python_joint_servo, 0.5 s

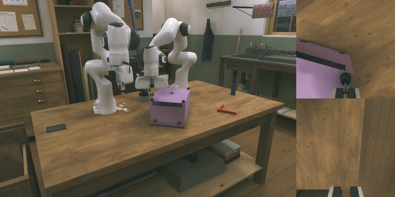R joints -39 3 29 116 -1 62 -100, 611 -461 330, 0 1 -100, 100 0 0, 13. L joints 52 27 3 102 -8 43 31, 454 -197 207, 13 -7 -99, -50 -87 0, 6. Camera 1519 -845 592, -82 48 -32, 51 86 -3
right.servo_j([-0.680, 0.045, 0.505, 2.024, -0.015, 1.082, -1.741])
right.gripper.move(0.013)
left.servo_j([0.912, 0.472, 0.059, 1.782, -0.133, 0.756, 0.533])
left.gripper.move(0.006)

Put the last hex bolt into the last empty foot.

right.servo_j([-0.679, 0.046, 0.505, 2.023, -0.021, 1.081, -1.737])
left.servo_j([0.883, 0.524, 0.085, 1.681, -0.077, 0.897, 0.481])
left.gripper.move(0.000)
